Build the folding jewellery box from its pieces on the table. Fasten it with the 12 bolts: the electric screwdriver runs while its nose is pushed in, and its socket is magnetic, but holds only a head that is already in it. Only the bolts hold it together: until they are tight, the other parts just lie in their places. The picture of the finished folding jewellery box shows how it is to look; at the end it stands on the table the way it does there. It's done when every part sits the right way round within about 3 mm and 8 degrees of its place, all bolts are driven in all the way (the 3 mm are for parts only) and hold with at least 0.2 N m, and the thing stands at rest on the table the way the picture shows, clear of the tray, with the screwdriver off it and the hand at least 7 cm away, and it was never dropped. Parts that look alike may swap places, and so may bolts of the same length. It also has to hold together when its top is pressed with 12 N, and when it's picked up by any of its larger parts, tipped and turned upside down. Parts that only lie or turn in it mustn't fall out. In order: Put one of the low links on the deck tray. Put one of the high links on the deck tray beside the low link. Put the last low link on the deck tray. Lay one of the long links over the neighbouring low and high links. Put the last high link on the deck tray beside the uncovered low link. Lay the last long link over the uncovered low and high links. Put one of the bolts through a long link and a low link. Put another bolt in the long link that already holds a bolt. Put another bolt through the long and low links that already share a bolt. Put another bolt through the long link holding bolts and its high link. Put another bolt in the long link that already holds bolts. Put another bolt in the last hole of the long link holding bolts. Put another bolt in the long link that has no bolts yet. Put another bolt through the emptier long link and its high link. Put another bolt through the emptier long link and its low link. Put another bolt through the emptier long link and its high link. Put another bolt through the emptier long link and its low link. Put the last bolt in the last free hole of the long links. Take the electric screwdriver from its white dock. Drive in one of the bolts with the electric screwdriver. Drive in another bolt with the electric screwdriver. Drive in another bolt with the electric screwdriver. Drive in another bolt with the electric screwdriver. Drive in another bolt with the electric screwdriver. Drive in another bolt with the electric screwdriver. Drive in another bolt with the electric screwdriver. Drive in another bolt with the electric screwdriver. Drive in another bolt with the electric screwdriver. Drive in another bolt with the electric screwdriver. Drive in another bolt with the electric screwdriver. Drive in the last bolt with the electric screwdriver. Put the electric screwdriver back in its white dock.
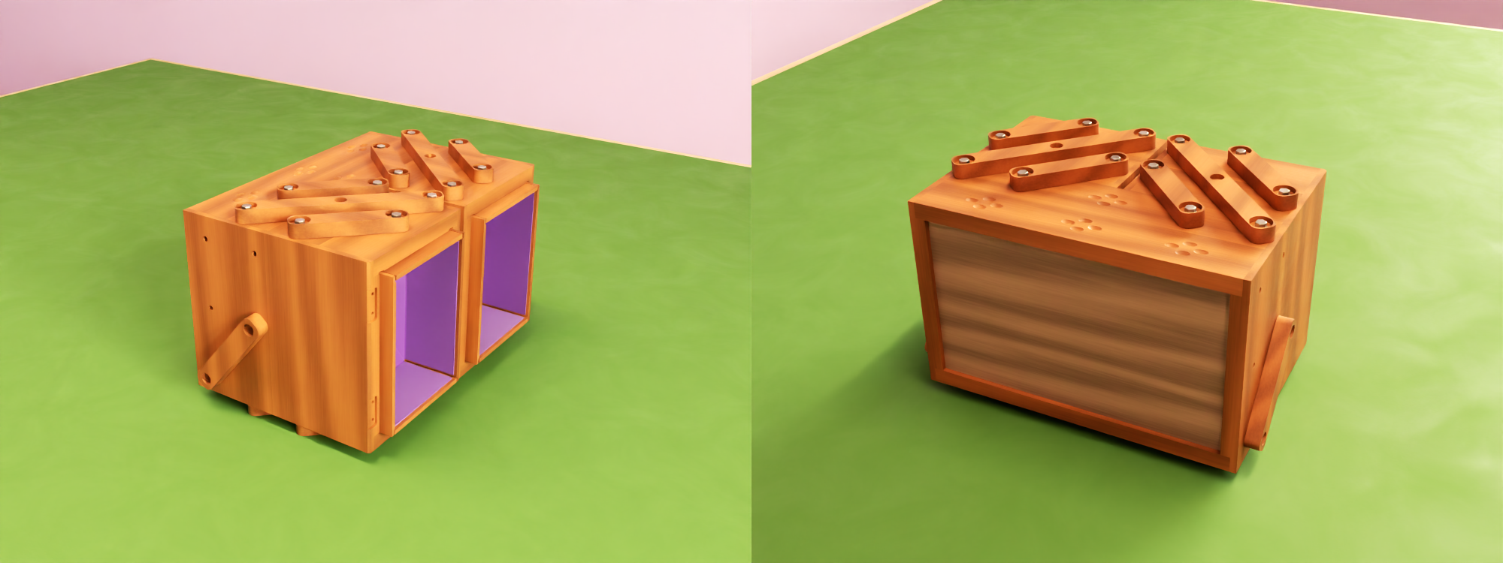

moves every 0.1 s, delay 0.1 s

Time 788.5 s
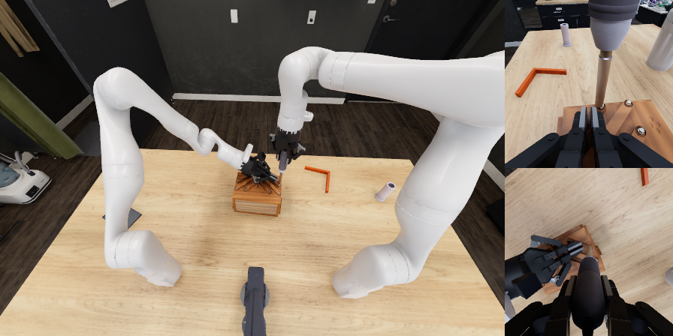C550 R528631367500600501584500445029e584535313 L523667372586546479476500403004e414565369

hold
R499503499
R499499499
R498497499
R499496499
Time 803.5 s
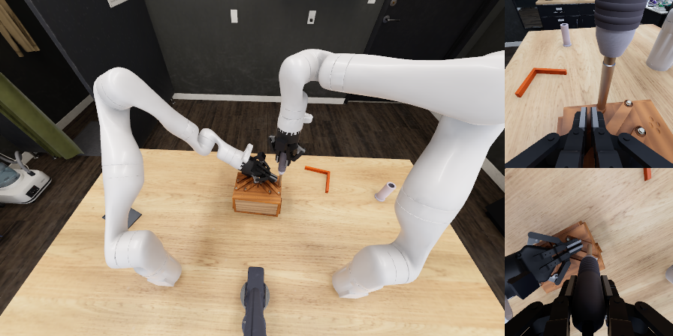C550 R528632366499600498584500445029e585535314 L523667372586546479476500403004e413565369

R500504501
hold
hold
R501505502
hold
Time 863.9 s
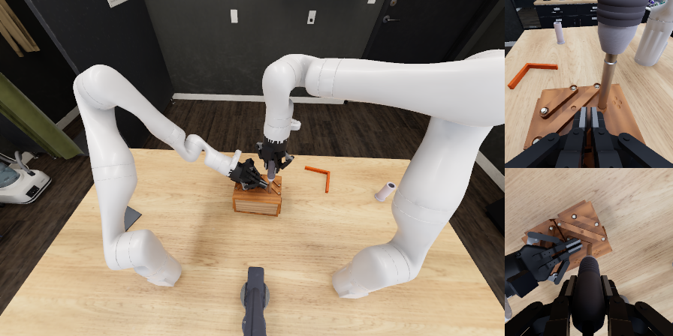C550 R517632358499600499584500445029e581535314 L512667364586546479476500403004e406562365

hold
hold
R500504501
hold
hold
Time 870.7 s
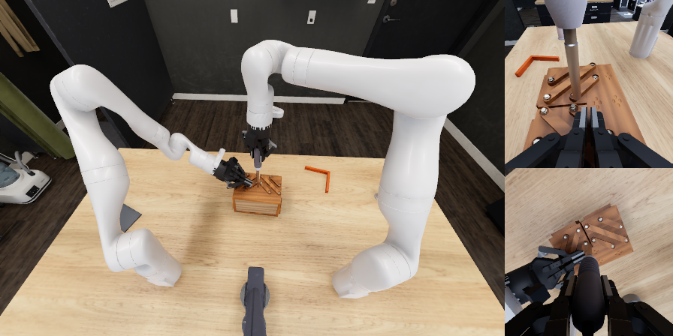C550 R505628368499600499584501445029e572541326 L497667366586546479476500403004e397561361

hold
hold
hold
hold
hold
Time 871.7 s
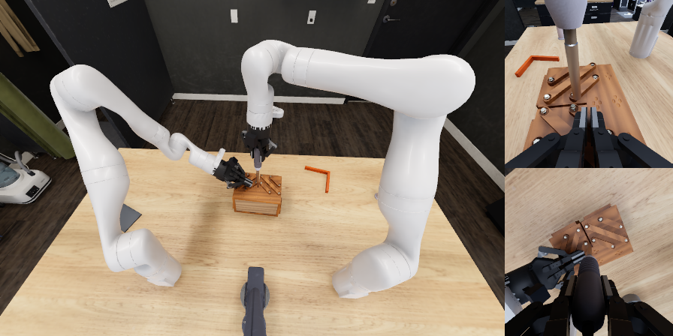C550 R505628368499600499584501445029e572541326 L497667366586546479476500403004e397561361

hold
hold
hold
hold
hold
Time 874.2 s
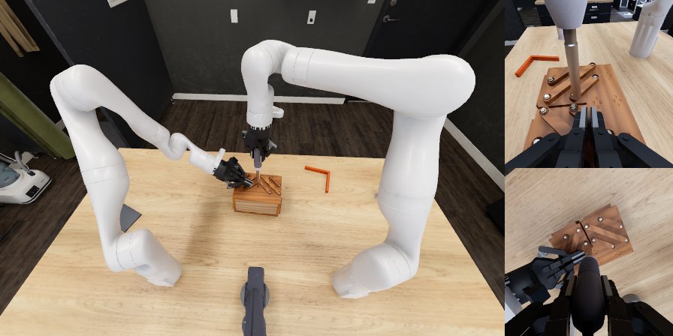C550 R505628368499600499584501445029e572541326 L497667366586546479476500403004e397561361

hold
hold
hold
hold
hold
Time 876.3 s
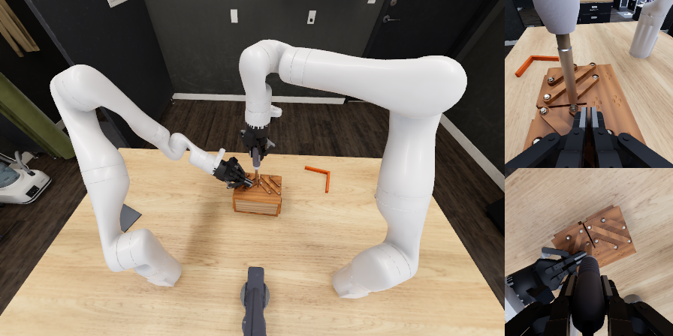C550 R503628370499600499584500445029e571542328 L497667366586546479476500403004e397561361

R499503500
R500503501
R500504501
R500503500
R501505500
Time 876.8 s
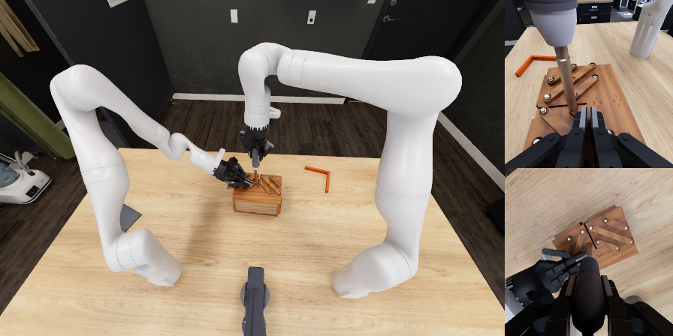C550 R503630370499600499584501445029e570542329 L497667366586546479476500403004e397561361

R501506500
hold
R500505500
hold
R500506500
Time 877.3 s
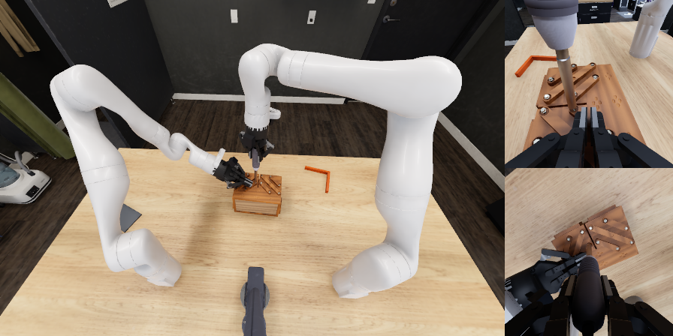C550 R503630370499600499584500445029e570542328 L497667366586546479476500403004e397561361

hold
R500505501
R500505501
hold
R500506500
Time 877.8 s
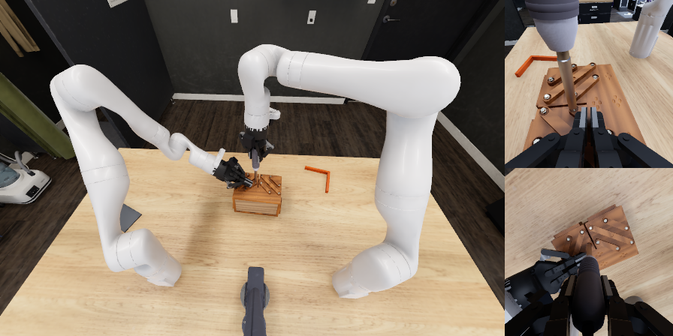C550 R503631370499600499584500445029e570542329 L497667366586546479476500403004e397561361

hold
hold
hold
R500506500
hold
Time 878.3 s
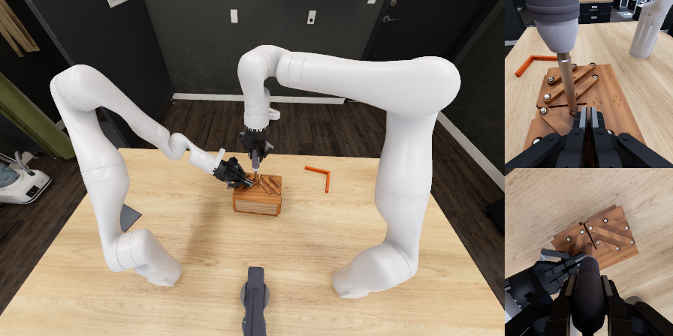C550 R503631370499600499584500445029e570542329 L497667366586546479476500403004e397561361

hold
R500507500
hold
hold
hold
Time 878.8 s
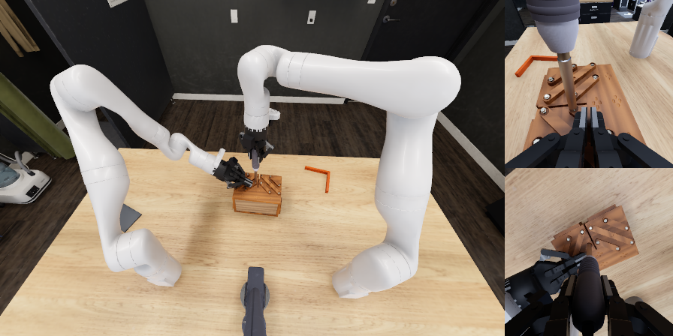C550 R503631369499600500584500445029e570542328 L497667366586546479476500403004e397561361

hold
hold
hold
hold
hold
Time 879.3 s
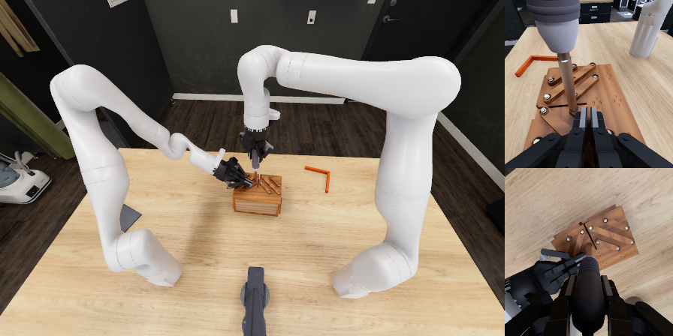C550 R503631369499600500584500445029e570542328 L497667366586546479476500403004e397561361

hold
hold
hold
hold
R500508500
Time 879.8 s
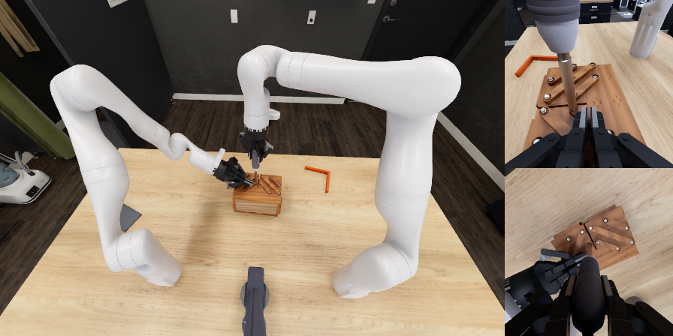C550 R503631369499600500584500445029e570542328 L497667366586546479476500403004e397561361

hold
hold
hold
hold
hold
hold
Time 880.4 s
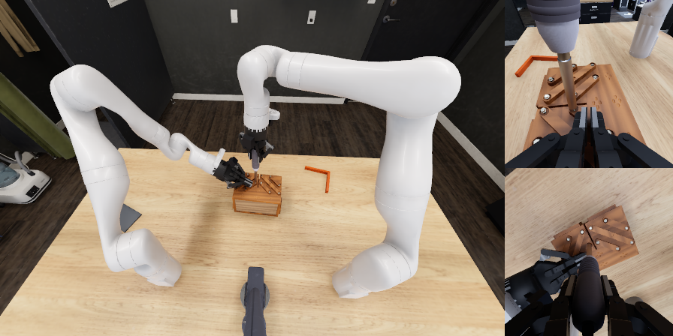C550 R503631369499600500584500445029e570542328 L497667366586546479476500403004e397561361

hold
hold
hold
hold
hold
R500506500
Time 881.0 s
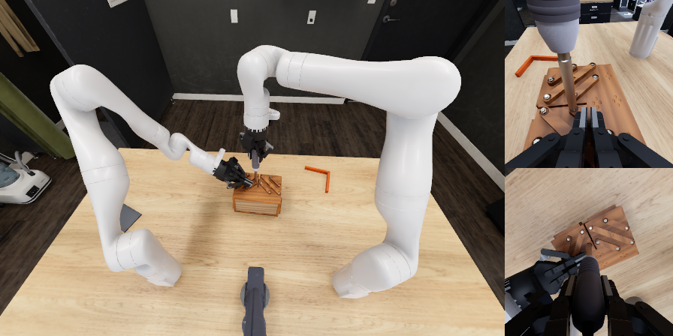C550 R503631369499600500584500445029e570542328 L497667366586546479476500403004e397561361

R500503500
R500500500
R500497500
R500498499
R500499499
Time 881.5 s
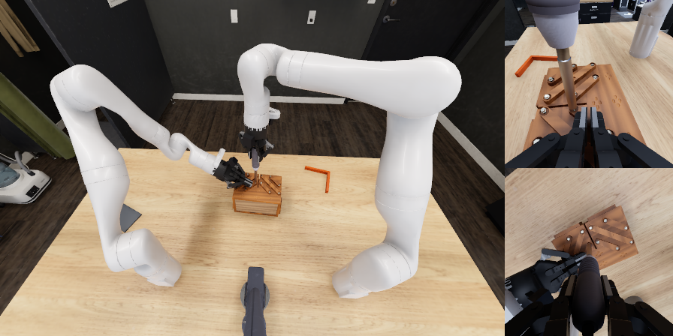C550 R503630369499600499584500445029e570542328 L497667366586546479476500403004e397561361

hold
hold
hold
hold
hold
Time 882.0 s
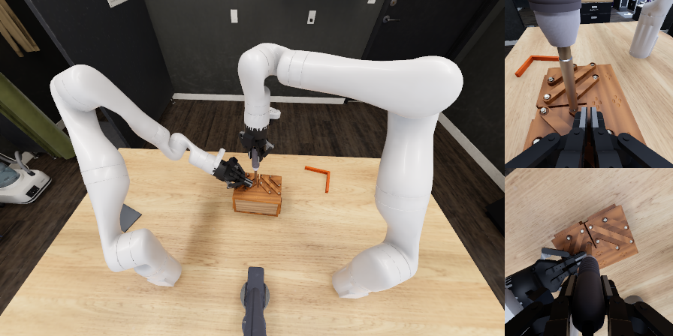C550 R503630369499600499584501445029e570542328 L497667366586546479476500403004e397561361

hold
hold
hold
hold
hold
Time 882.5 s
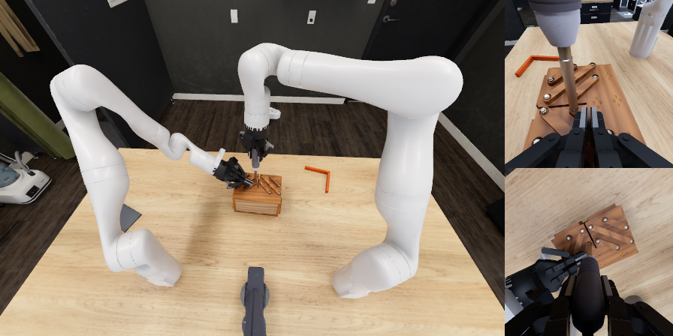C550 R503630369499600499584501445029e570542328 L497667366586546479476500403004e397561361

hold
hold
hold
hold
hold
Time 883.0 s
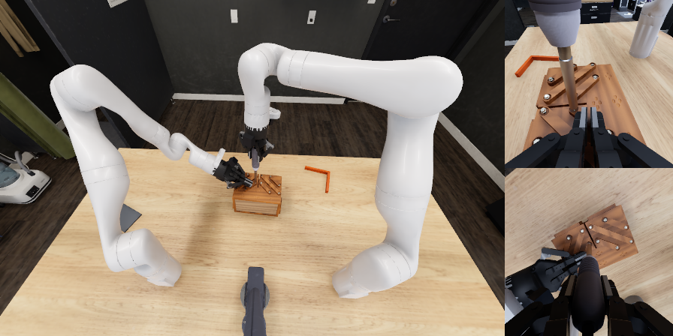C550 R503630369499600499584501445029e570542328 L497667366586546479476500403004e397561361

hold
hold
hold
hold
hold
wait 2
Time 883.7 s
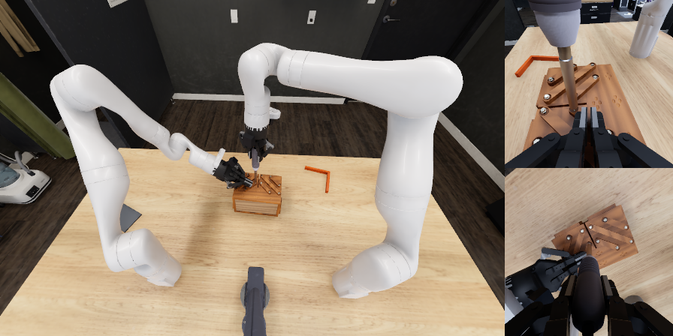C550 R503630369499600499584501445029e570542328 L497667366586546479476500403004e397561361

hold
hold
hold
hold
R500501499
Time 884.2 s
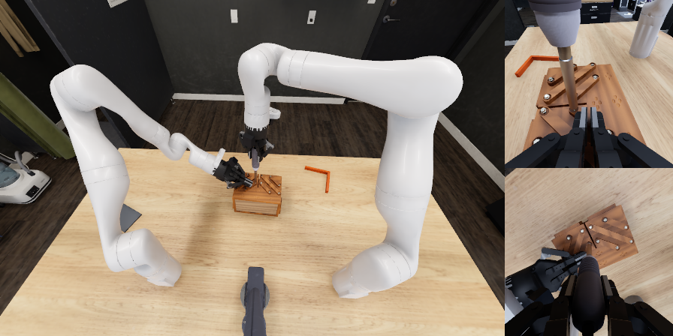C550 R503630369499600499584501445029e570542328 L497667366586546479476500403004e397561361

R500502499
R501504499
hold
R501505500
R500505500
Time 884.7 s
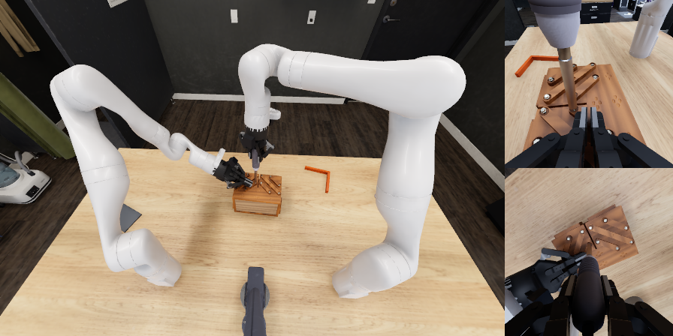C550 R503630369499600500584501445029e571541327 L497667366586546479476500403004e397561361

R499506500
hold
R500505499
R501505499
R501505500
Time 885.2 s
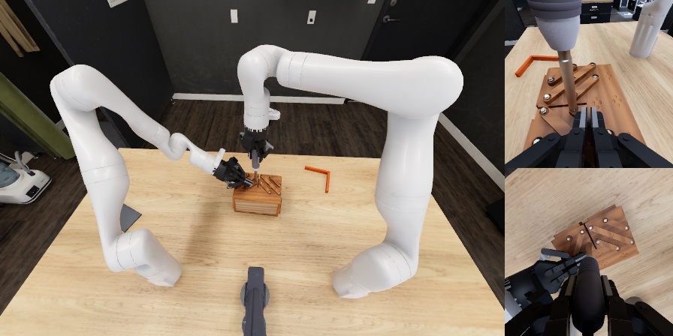C550 R503630369499600500584501445029e570542327 L497667366586546479476500403004e397561361

hold
R500506501e501503507
R499506500
R499506500
R499506500
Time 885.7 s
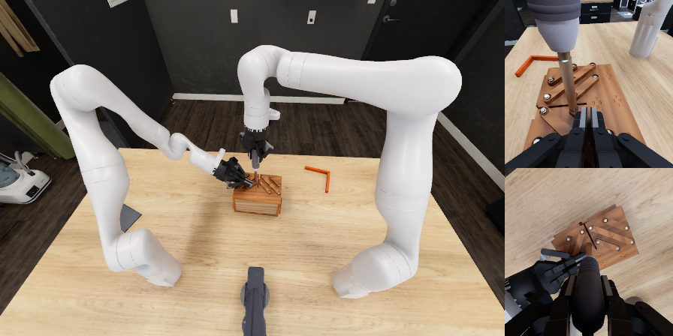C550 R503631369499600500584501445029e571542329 L497667366586546479476500403004e397561361

hold
hold
hold
hold
hold
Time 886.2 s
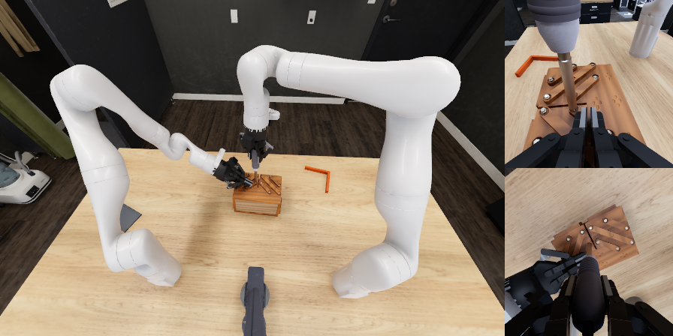C550 R503631369500600500584500445029e570542329 L497667366586546479476500403004e397561361

R500506500
R500507500
R500507499
hold
hold
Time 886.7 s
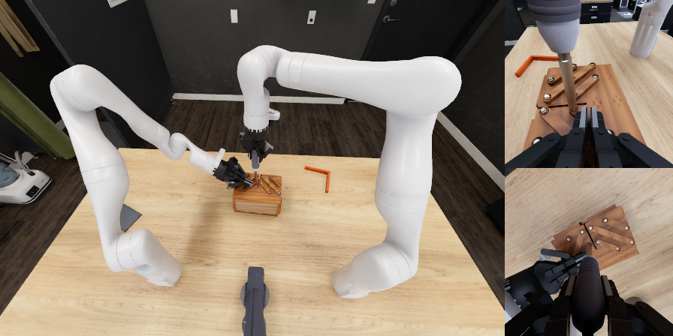C550 R503631369499600500584501445029e571542328 L497667366586546479476500403004e397561361

hold
hold
hold
hold
hold
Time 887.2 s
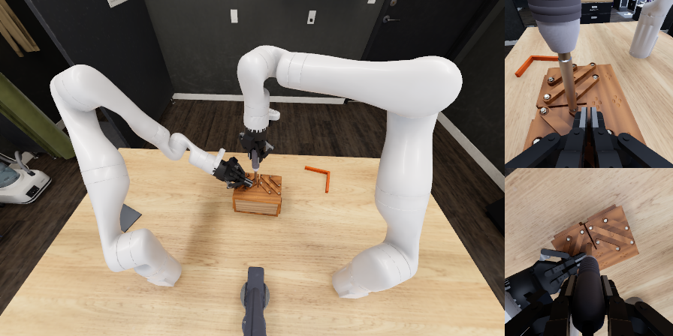C550 R503631369499600500584501445029e571542328 L497667366586546479476500403004e397561361

hold
hold
hold
hold
hold
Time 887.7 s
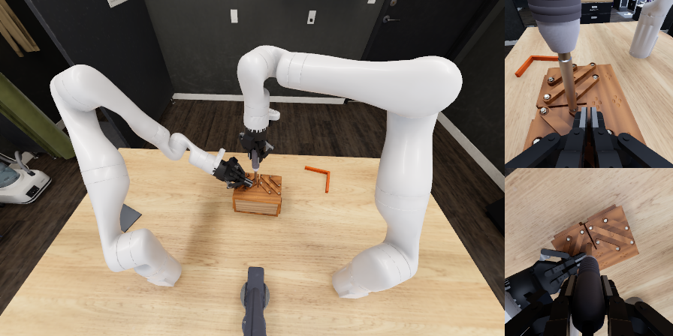C550 R503631369499600500584501445029e571542328 L497667366586546479476500403004e397561361

R499507500
hold
R499507499
hold
hold
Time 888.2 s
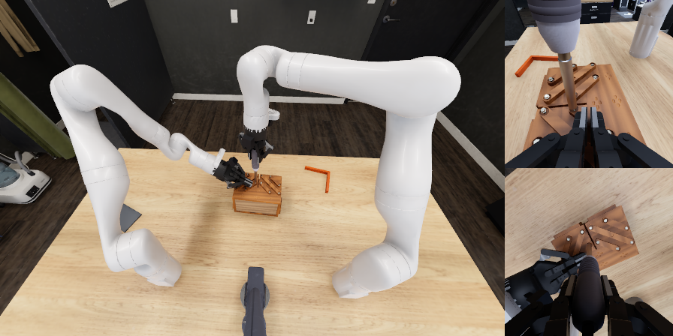C550 R503631369500600500584500445029e570542328 L497667366586546479476500403004e397561361

hold
hold
hold
hold
hold
hold
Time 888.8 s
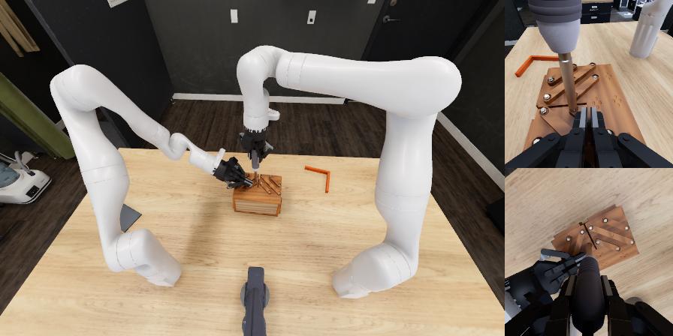C550 R503631369500600500584500445029e570542328 L497667366586546479476500403003e397561361

hold
hold
R499503500
R499499500
R500497500
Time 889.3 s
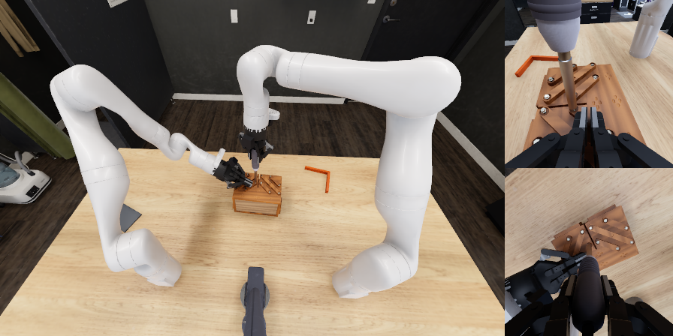C550 R503630369500600500584500445029e570542329 L497667366586546479476500403003e397561361

R500497499
hold
R500498500
hold
hold
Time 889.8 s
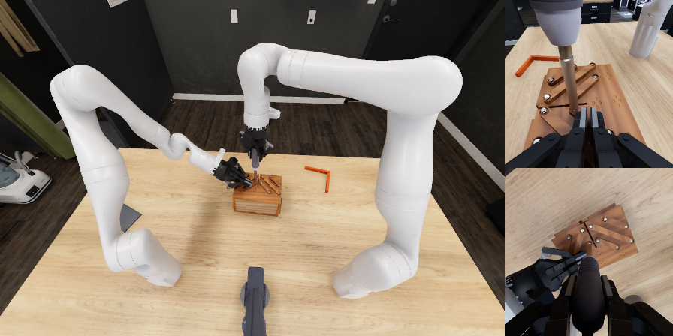C550 R503629369499600499584501445029e571542328 L497667366586546479476500403003e397561361

hold
hold
R500499500
hold
hold
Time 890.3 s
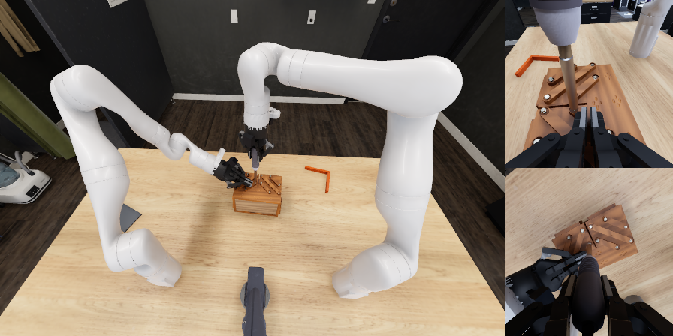C550 R503629369499600499584501445029e571542328 L497667366586546479476500403003e397561361

hold
hold
hold
hold
hold
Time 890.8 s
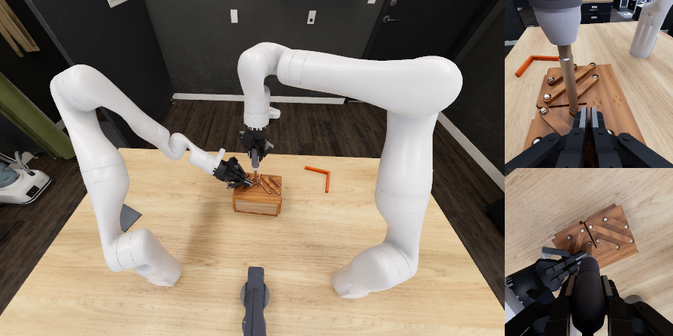C550 R503629369499600499584501445029e571542328 L497667366586546479476500403003e397561361

hold
hold
hold
hold
hold
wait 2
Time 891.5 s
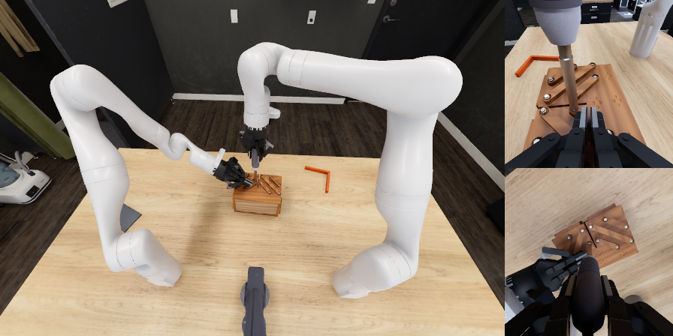C550 R503629369499600499584501445029e571542328 L497667366586546479476500403003e397561361

hold
hold
hold
hold
hold
hold
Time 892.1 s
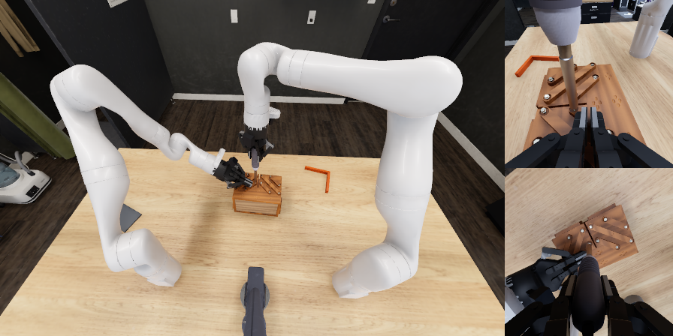C550 R503629369499600499584501445029e571542328 L497667366586546479476500403003e397561361

hold
hold
R500502501
R500504501
R500504500
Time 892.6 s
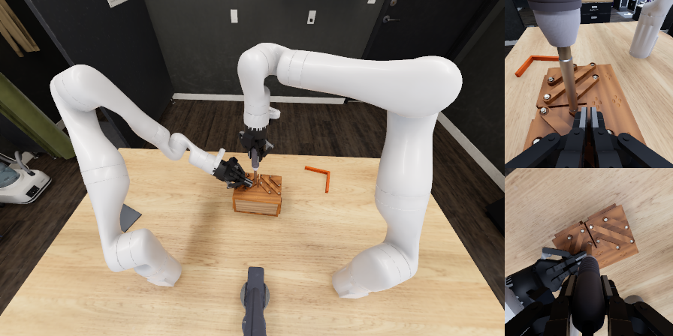C550 R503630369499600499584501445029e571542329 L497667366586546479476500403003e397561361

R500505500
R499506500
R499506500
R500506499
hold
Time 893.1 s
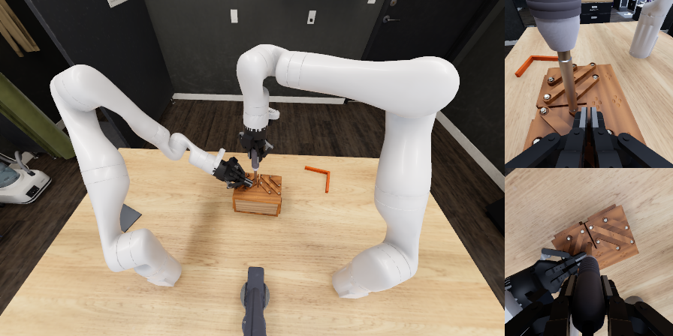C550 R503630369500600500584500445029e570542329 L497667366586546479476500403003e397561361

R501505500
hold
R500505501
R498504500
hold
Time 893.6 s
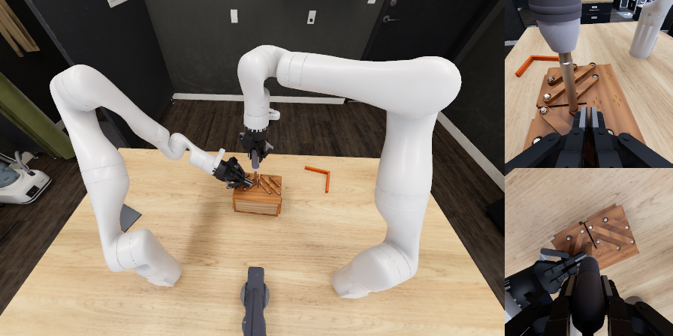C550 R503631369499600499584500445029e570542329 L496667366586546479476500403004e397561361

R499504499
R500505500
R500505501
hold
L500503500
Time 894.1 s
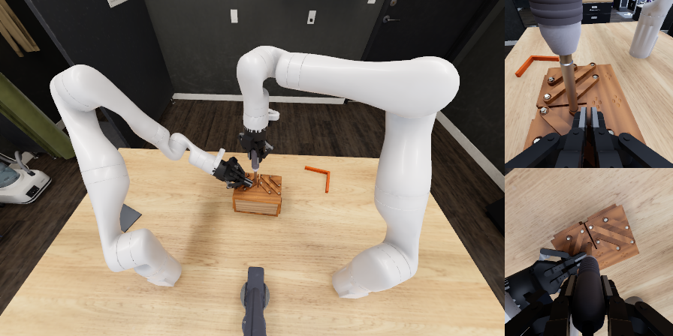C550 R503631369500600499584500445029e570542329 L496667366586546479476500403004e397561361

R500505500
hold
R500504500
hold
hold
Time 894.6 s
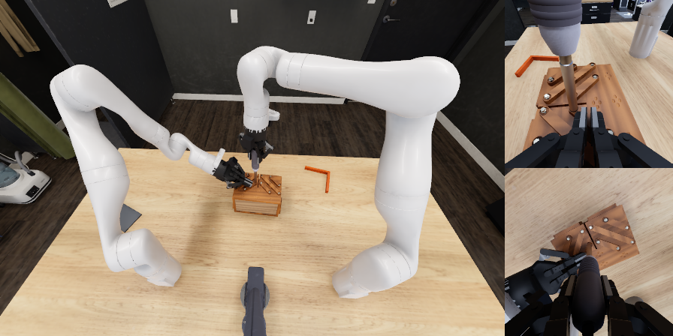C550 R503631369499600499584500445029e570542329 L496667366586546479476500403004e397561361

hold
hold
hold
hold
hold
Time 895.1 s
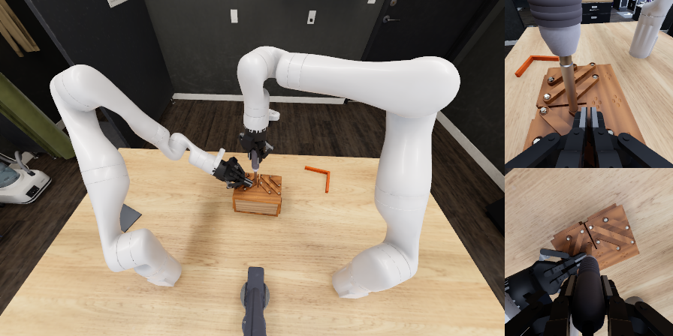C550 R503631369499600499584500445029e570542329 L496667366586546479476500403004e397561361

hold
hold
hold
hold
hold
hold
